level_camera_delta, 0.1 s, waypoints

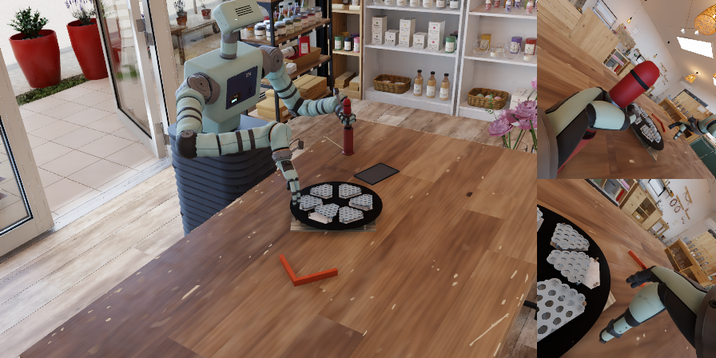R 17 906 1540, 1 100 -2, 24 -2 -97, 81, tips 12 -10 103, 18 89 104, 3 90 105. L 221 855 1981, -60 3 -80, -80 -10 59, 0, tips 29 -50 91, 17 -30 62, 5 -31 58. Base. Camera 1007, -3 48 88, 100 7 0

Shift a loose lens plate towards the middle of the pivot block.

R499500500501500500500t500500500i500500500m500500500 L499501500500500500580t485557514i501443543m499447548 B500500500
